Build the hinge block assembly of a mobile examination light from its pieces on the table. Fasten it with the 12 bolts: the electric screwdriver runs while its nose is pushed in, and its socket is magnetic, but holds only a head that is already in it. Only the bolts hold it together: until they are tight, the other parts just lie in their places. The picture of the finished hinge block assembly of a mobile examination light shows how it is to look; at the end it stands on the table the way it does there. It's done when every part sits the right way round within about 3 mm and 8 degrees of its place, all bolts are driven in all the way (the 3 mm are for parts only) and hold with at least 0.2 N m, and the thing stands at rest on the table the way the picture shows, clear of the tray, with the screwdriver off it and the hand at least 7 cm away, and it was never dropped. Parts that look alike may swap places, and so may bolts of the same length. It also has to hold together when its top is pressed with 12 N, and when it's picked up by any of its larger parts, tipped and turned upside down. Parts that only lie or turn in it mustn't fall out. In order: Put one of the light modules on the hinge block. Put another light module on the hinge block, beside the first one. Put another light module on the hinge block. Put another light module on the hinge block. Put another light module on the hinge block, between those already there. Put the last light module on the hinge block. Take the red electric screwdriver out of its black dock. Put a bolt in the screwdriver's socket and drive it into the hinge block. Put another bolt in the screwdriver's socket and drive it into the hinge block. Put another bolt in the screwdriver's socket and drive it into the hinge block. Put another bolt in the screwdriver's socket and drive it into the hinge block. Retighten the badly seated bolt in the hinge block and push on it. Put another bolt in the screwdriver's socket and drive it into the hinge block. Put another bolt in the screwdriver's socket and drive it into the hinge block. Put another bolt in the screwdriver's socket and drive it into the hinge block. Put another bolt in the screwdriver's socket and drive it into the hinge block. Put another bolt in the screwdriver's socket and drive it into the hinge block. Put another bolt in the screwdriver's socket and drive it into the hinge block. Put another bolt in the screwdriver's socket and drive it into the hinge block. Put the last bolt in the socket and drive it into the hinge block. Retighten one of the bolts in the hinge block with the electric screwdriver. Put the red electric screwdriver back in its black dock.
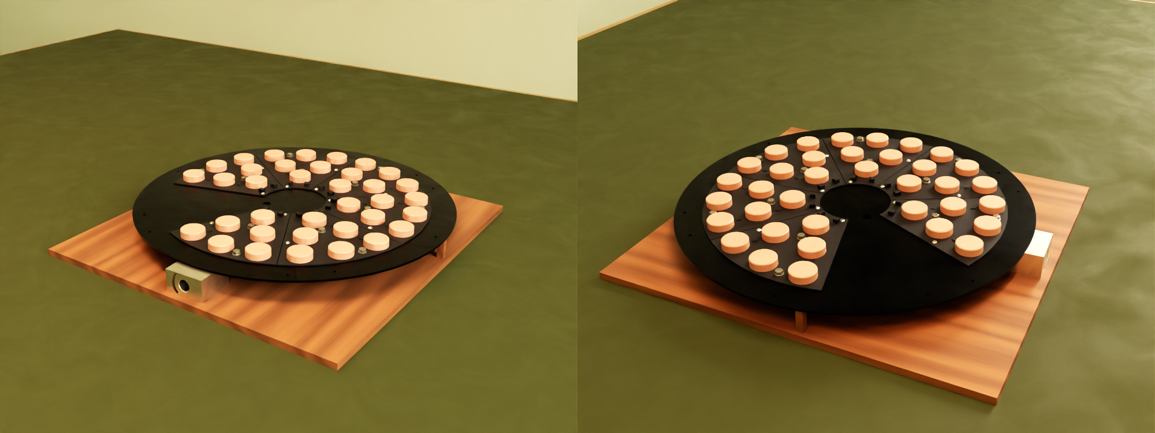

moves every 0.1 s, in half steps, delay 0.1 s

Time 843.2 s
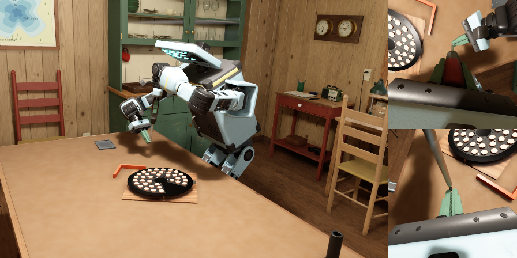C517 R449661687554568450432500427002e419637790 L455616680487599511497488599032e510586618

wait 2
L500500500
L498502501
L500504503
L501504502
L501506502
L500504500
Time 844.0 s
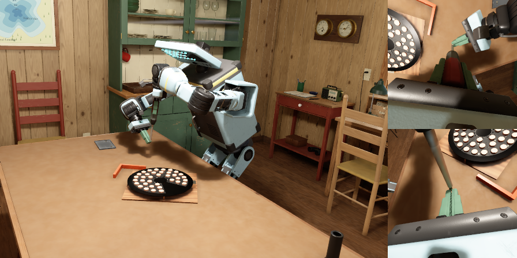C517 R449661687554568450432500427002e419637790 L455618680487599511497488599032e510587618

L500504500
L498504501
R500498500 L500496500
hold
hold
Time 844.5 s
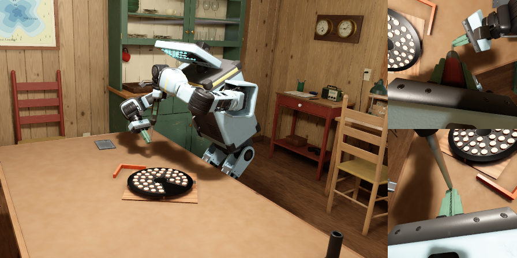C517 R449661687554568450432500427002e419637790 L455618680487599511497488599032e510587618

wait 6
L500500500
hold
L498500501
L497500505
L497500505
L495500504
L497500503498508501500
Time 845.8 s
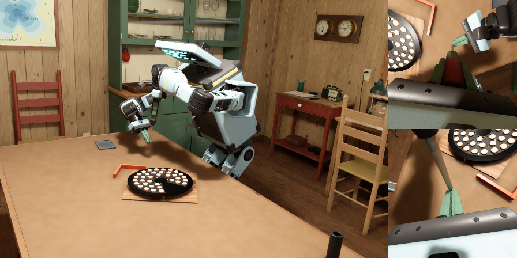C517 R449661687554568450432500427002e419637790 L455619681487599511497488599032e509587619

L497500503498526504500
L498500501495544507500
L500500500494556508500
L500502500494564508500
L500502500492566509500
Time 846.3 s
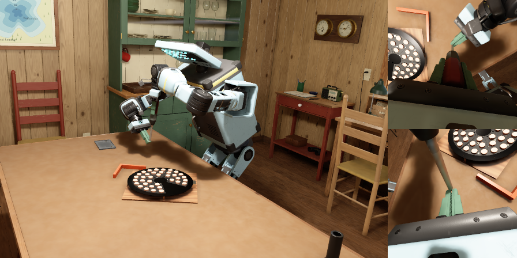C517 R449661687554568450432500427002e419637790 L454619681488599511533494594032e508588619

L498500501492566509500
L498500501492566509500
L498500501494562508500
L501498502494556508500
L501498502495542507500
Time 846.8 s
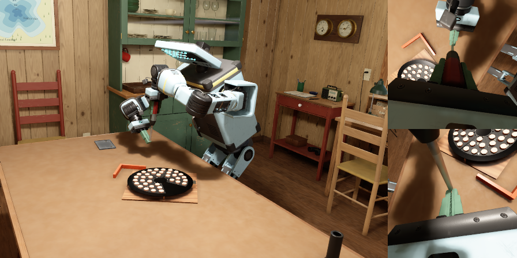C517 R449661687554568450432500427001e419637790 L454619681488599511581503558032e507590619

L500500500498520504500
hold
hold
hold
hold
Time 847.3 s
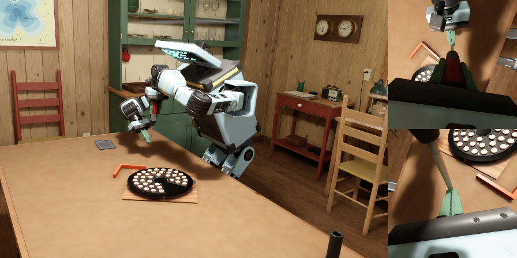C517 R449661687554568450432500427001e419637790 L455619681488599511589506546032e508591619

hold
hold
hold
hold
hold
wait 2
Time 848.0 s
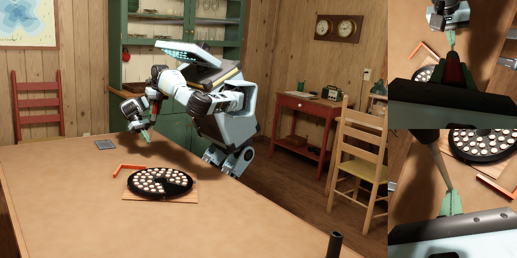C517 R449661687554568450432500427001e419637790 L455619681488599511589506546032e508591619

hold
R500500500500500500514
R500500500500500500508
hold
L500494500
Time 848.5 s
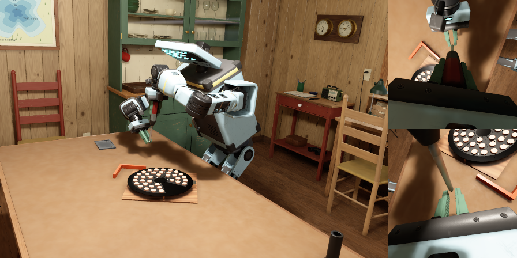C517 R449661687554568450432500427007e419637790 L454619681487598512588506546032e508591619

L502488499
L503482497
L503478497
R494502508507504499500 L503478500
R483506517516510497500 L502484499
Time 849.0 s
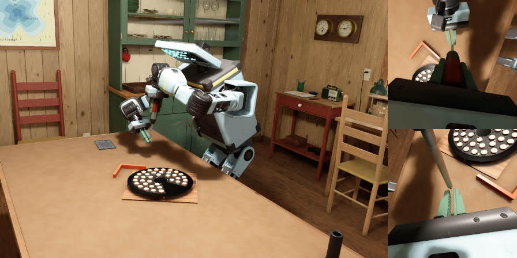C517 R449661687554568450432500427007e419636790 L455616681487598512588506546032e508589619

R467508529527518495500 L502492490500498500500
R452510542539528493500 L504500478502496499500
R440512553547536493500 L507506457500492497500
R432516559554544495500 L509510437499486496500e539502474
R429516562556548497500 L511512421498484494500
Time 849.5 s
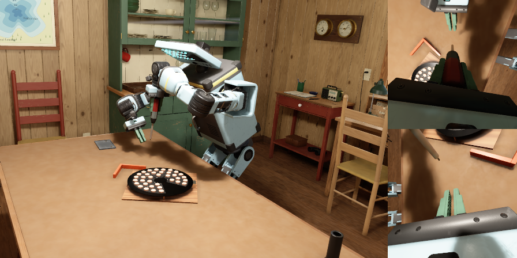C517 R437664698547580462417526451007e415629795 L456616674488599511586505550032e513589615

R426516564555550500500 L513514409498482494500e559488467
R426516564554550501500 L514516403498480494500
R428514563552552505500 L514512400498480494500e557498474
R428512563549554508500 L514512403498480494500
R427514566549554510500 L512516402498480494500
